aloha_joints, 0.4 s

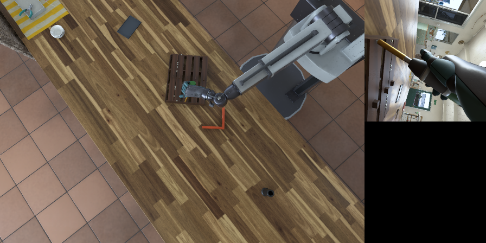R joints 6 73 137 -86 -58 36, 705 -266 152, -20 -89 -41, 93 -30 19, 0, tips 64 97 78, 21 44 88, 5 34 82, -11 34 77, -28 41 74. Torso joints 663. Base. Camera 1005 122 1434, -11 -17 -98, -79 61 -2
[0.101, 1.281, 0.137, -1.493, -1.019, 0.627, 0.00, 0.064, 0.097, 0.078, 0.021, 0.044, 0.088, 0.005, 0.034, 0.082, -0.011, 0.034, 0.077, -0.028, 0.041, 0.074, 0.663, 0.000, 0.000, 0.000]

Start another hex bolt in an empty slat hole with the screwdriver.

[0.110, 1.264, 0.121, -1.539, -0.995, 0.762, 0.00, 0.065, 0.095, 0.079, 0.021, 0.041, 0.082, 0.005, 0.034, 0.074, -0.011, 0.034, 0.072, -0.027, 0.041, 0.072, 0.663, 0.000, 0.000, 0.000]
